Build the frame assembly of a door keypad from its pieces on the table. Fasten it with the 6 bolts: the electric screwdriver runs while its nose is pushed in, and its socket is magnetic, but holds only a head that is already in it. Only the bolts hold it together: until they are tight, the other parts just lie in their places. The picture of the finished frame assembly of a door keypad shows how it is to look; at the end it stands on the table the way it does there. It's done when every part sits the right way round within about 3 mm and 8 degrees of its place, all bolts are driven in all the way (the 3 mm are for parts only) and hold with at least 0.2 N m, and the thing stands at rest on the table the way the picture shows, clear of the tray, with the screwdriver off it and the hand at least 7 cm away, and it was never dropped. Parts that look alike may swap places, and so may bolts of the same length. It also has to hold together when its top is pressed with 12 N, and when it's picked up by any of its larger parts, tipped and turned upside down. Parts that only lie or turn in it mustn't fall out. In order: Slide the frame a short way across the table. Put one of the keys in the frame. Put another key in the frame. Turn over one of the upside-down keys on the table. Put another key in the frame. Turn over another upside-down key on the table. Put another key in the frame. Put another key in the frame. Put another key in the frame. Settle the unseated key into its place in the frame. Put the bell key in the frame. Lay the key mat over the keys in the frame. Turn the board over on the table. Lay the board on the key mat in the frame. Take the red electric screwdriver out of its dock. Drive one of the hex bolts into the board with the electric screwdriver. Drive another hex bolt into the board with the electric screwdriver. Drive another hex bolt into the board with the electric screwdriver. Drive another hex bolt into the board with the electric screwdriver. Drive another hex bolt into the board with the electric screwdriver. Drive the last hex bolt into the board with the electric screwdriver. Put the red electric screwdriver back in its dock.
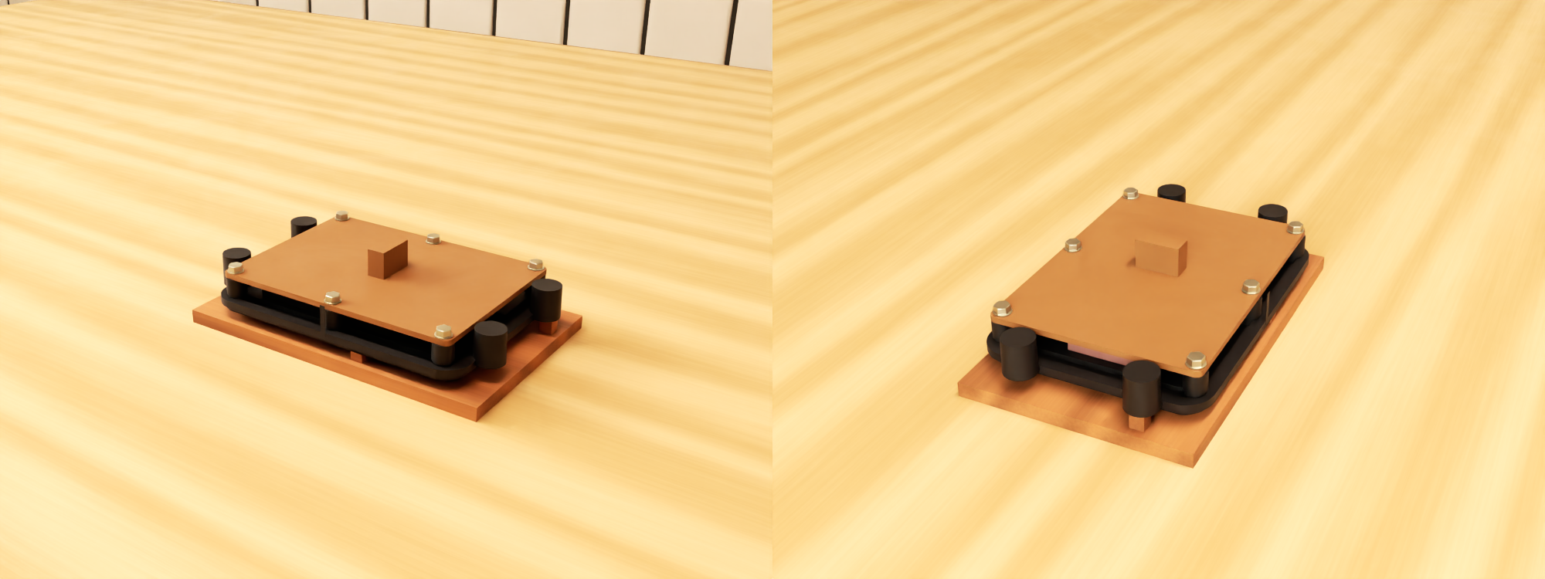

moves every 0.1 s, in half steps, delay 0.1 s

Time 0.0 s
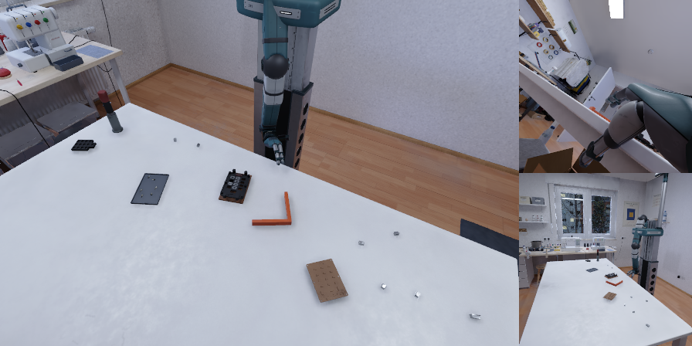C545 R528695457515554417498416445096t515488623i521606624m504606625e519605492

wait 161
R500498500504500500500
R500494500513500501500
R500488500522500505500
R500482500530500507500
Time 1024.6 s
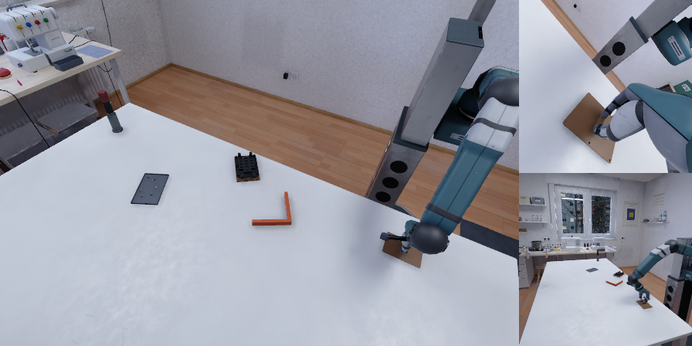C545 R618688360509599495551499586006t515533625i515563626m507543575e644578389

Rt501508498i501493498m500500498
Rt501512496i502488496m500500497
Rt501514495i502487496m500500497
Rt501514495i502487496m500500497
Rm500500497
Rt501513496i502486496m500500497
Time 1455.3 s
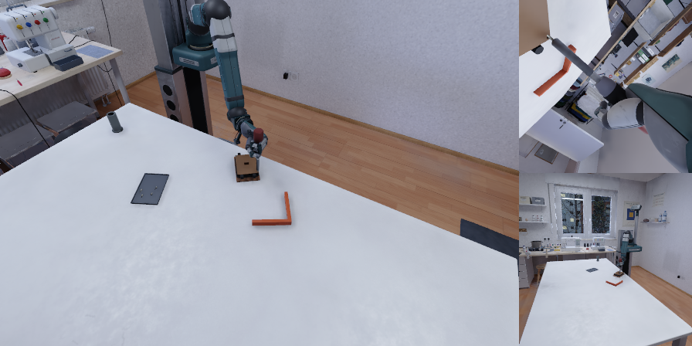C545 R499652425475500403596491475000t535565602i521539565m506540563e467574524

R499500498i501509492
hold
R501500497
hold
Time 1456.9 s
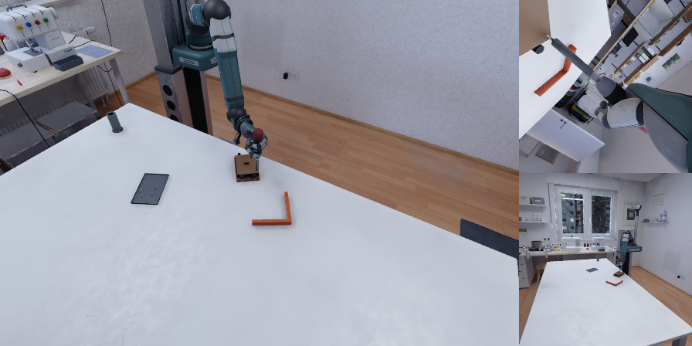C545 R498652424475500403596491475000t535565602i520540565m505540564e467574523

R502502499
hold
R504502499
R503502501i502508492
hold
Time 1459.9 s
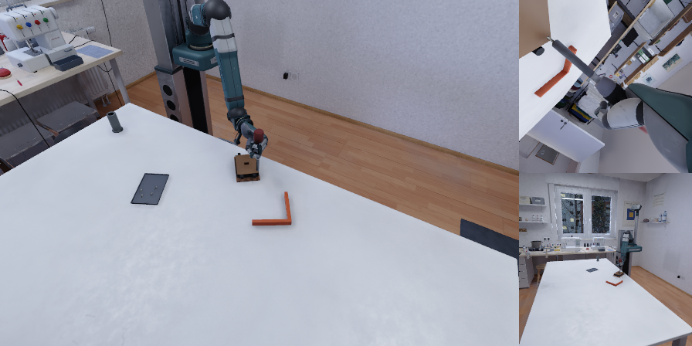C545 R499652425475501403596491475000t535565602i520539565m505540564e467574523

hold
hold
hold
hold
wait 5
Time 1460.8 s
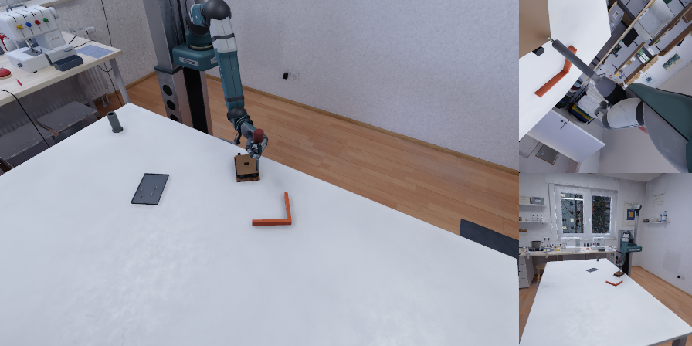C545 R499652425475501403596491475000t535565602i520539565m505540564e467574523

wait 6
R501502497
R502500495
R503500497
Ri501509492
R501502502
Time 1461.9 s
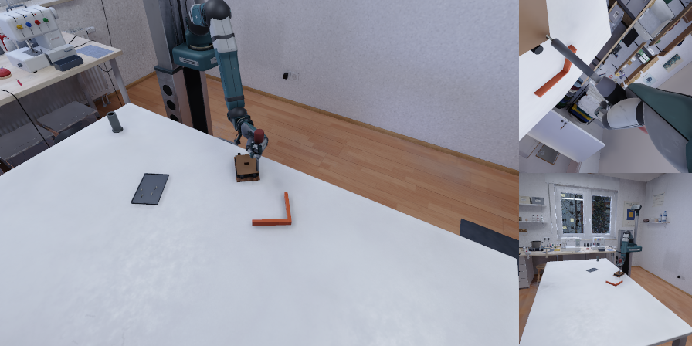C545 R499652424475501403596491475000t535565602i520539565m505540564e467574523

hold
R498502501
R496502501
hold
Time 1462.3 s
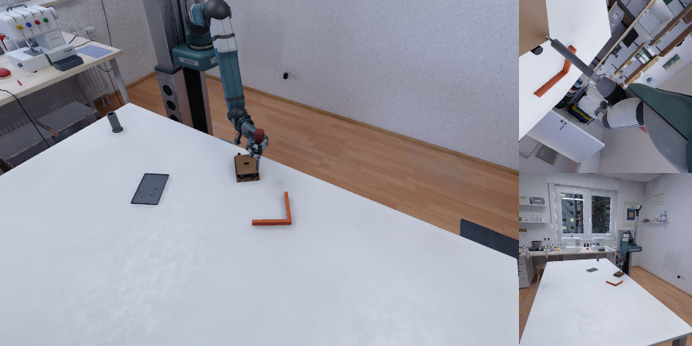C545 R499652424475501403596491475000t535565602i520540565m505540564e467574523

R497504499
hold
R499504498
R501502497
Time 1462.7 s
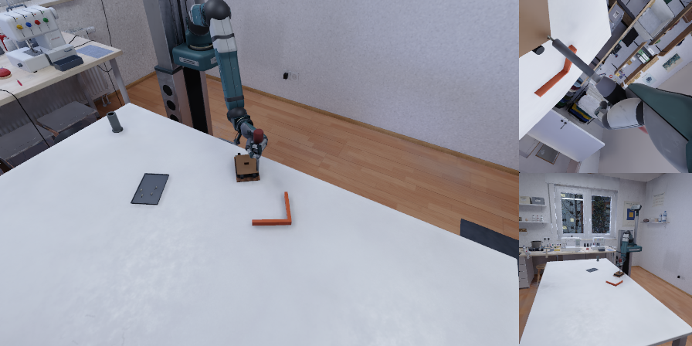C545 R499652424475501403596491475000t535565602i520540565m505540564e467574523

hold
R504502499
hold
hold
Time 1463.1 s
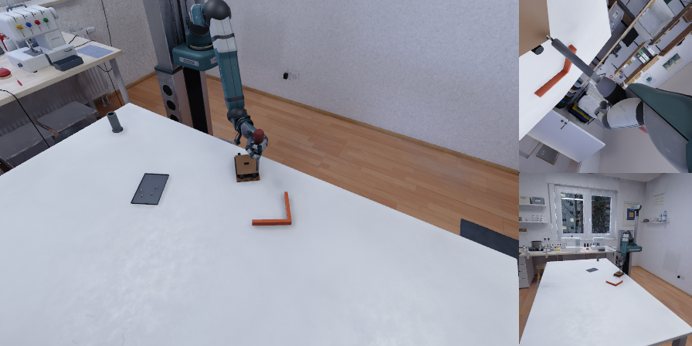C545 R499652424475501403596491475000t535565602i520540565m505540564e467574523

R503504501m500508495
hold
R498504501
hold
hold
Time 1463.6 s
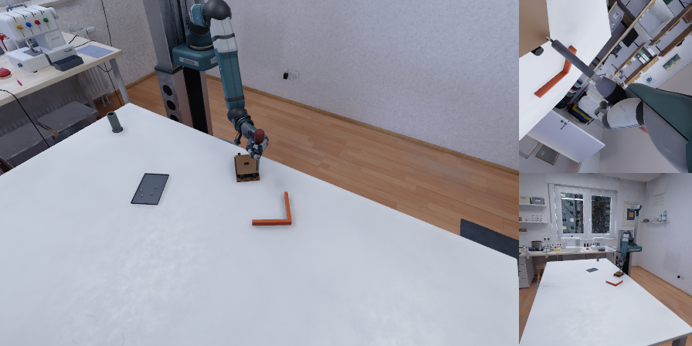C545 R499653424475501403596491475000t535565602i520540565m505540563e467574523

hold
R497504499
hold
R499504498
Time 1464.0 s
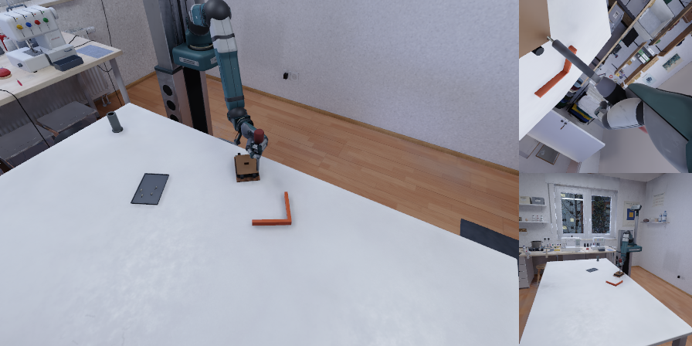C545 R499653424475501403596491475000t535565602i520540565m505540563e467574523

hold
hold
hold
R502500499
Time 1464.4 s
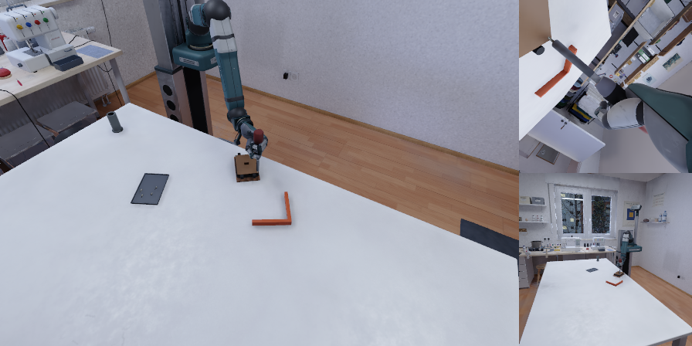C545 R499653424475501403596491475000t535565602i520540565m505540563e467575523

Ri502508491
hold
hold
hold
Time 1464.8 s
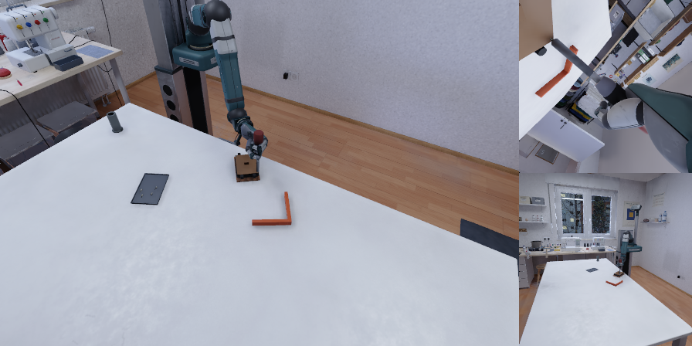C545 R499653424475500403596491475000t535565602i521539565m505540563e467575523

Rm501508496
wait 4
Ri501509492
hold
Rm500508496
hold
hold
hold
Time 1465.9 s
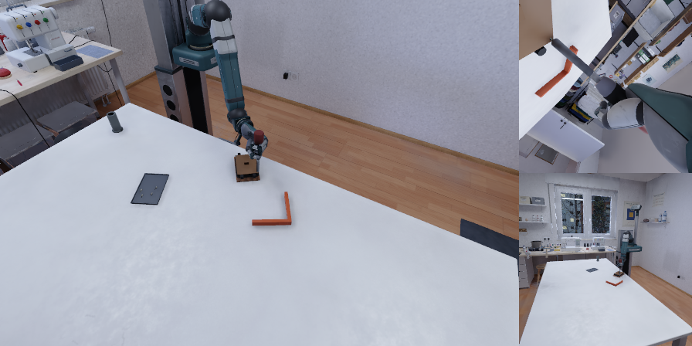C545 R499653424475500403596491475000t535565602i520540565m506540563e467575523

Ri501508492
hold
hold
hold
Rm500508496
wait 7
R503498501i500508491
R506496506495500504500
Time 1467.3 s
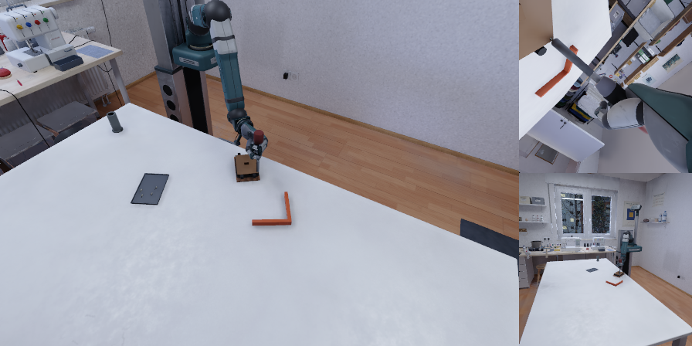C545 R499653424475500403596491475000t535565602i520540565m505540563e467575523

R510494509490498508500
R510492511490498508500
R510492511491498510500
R510494511492498507500
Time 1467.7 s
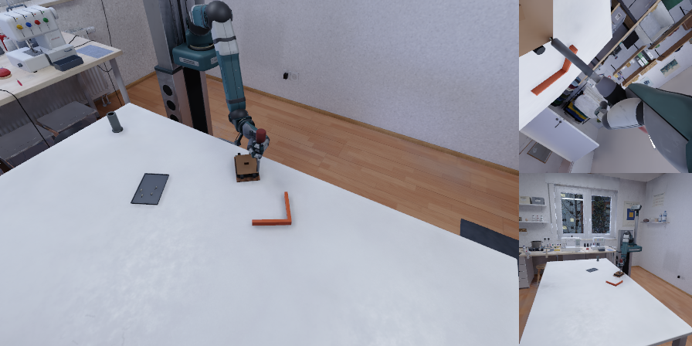C545 R501652426476493403597494476000t535565602i520539565m505540563e468576523

R507498508494500506500i502508492
R504500505
hold
R501500502500500500500
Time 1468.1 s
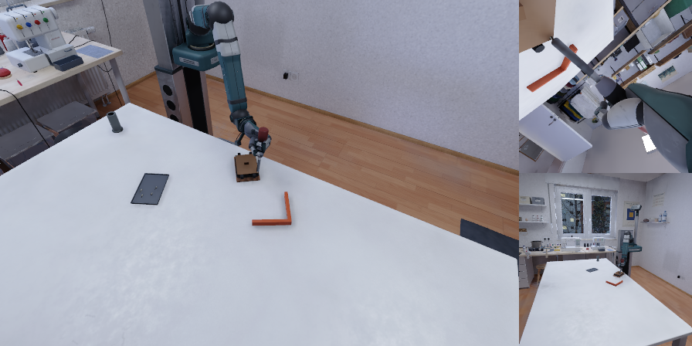C545 R502651427477488404597497477000t535565602i520539565m505540563e469576523

R500502500
R500504500
R497506499
hold
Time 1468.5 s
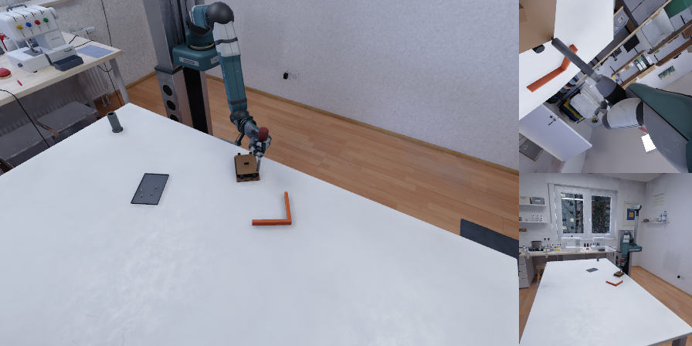C545 R502651428477487404597497477000t535565602i520539565m505540563e469577523

hold
R499504498502500499500
R496504495503500497500
R494506494505500496500
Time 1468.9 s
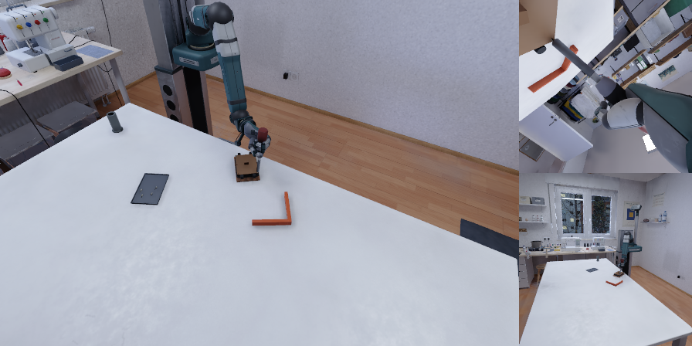C545 R502652427476489403597496477000t535565602i520540565m505540563e469577523

R494506494506500498500
R496504495503500497500
R496506495503500497500
R495508493504500499500
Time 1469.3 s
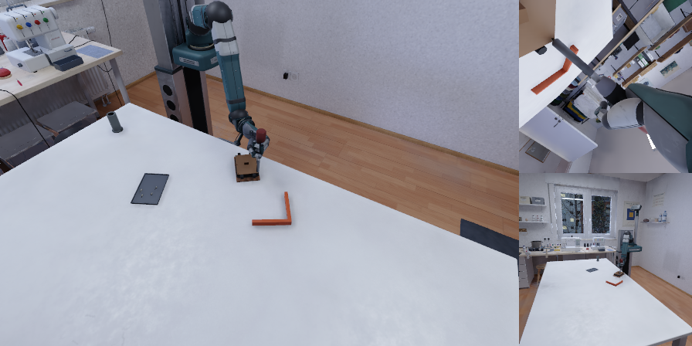C545 R500652426476493403597494476000t535565602i520540565m505540563e468576523

R495508493504500499500
R494510496503500497500
R496512495503500497500
R496512495502500499500
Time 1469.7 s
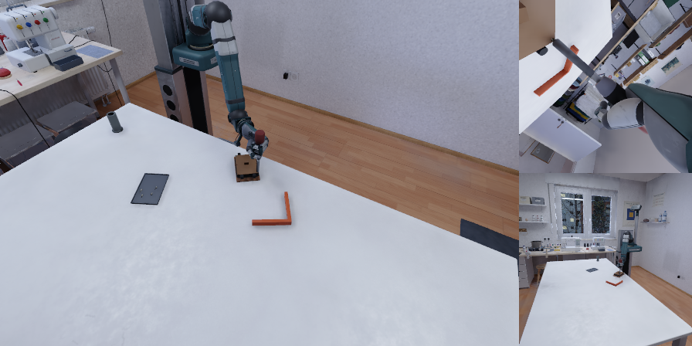C545 R499653424475497403597492475000t535565602i520540565m505540563e468576523

R497510497502500499500
R497508497
R497508499500500500500
hold
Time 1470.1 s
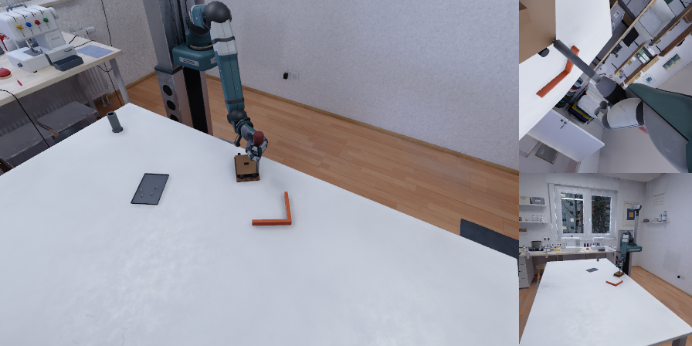C545 R499654424475500403596491475000t535565602i520540565m505540564e467576523

R500508500
R500508500499500503500
hold
hold
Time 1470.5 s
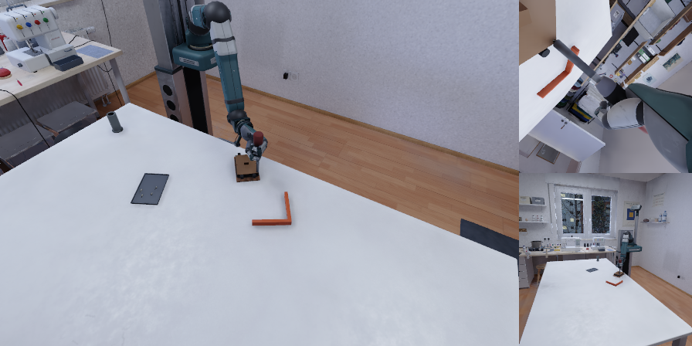C545 R498654423474501403596491474000t535565602i520540565m505540564e467576523

hold
hold
hold
hold
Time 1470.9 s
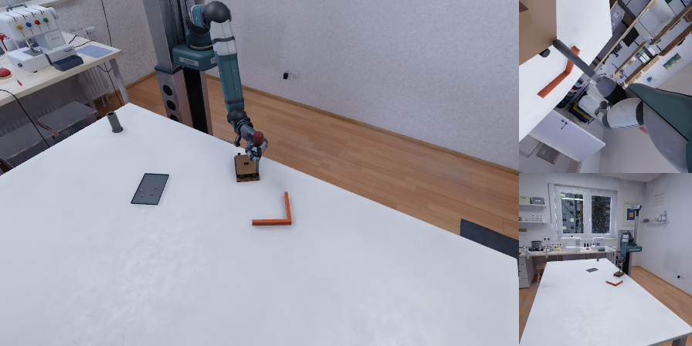C545 R498654423474501403596491474000t535565602i520540565m505540564e467576523

Ri501508492
R501502504
R502498506
R502498506
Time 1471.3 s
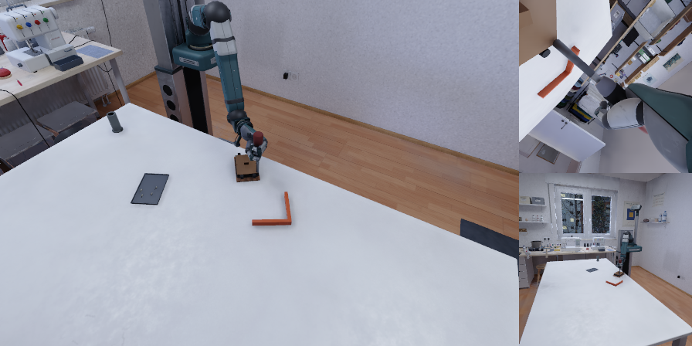C545 R498654424474501403596491475000t535565602i520540565m505540564e467576523

hold
hold
hold
Ri501508491
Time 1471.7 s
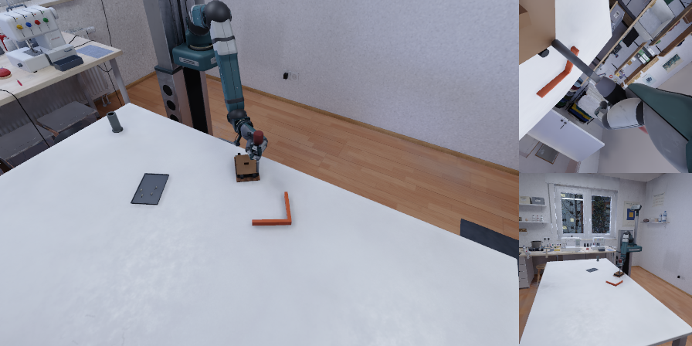C545 R499654424475500403596491475000t535565602i520540566m505540563e467576523

hold
R503500501
hold
hold
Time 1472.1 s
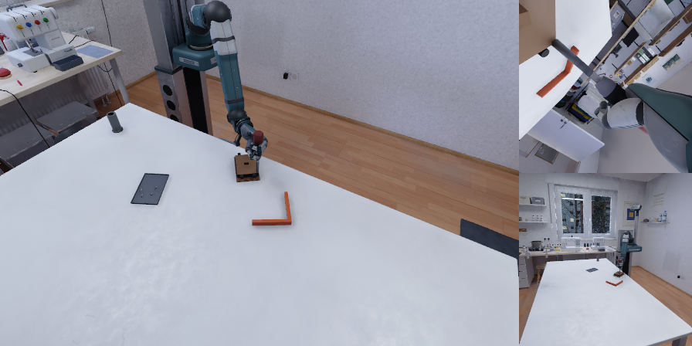C545 R498654424475500403596491475000t535565602i520540565m505540563e467576523

hold
hold
hold
hold
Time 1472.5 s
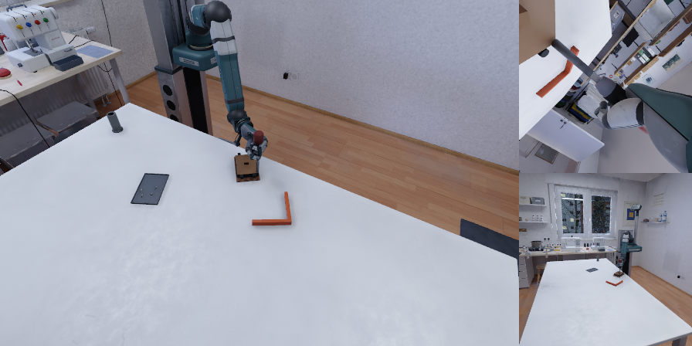C545 R499654424475500403596491475000t535565602i520540565m505540563e467576523

hold
hold
hold
hold
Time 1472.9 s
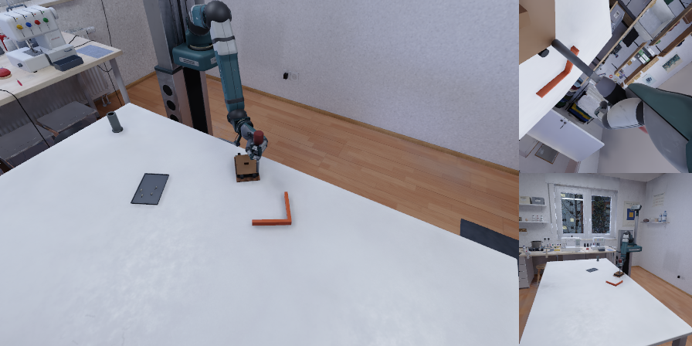C545 R499654424475500403596491475000t535565602i520540565m505540563e467576523

hold
hold
hold
hold
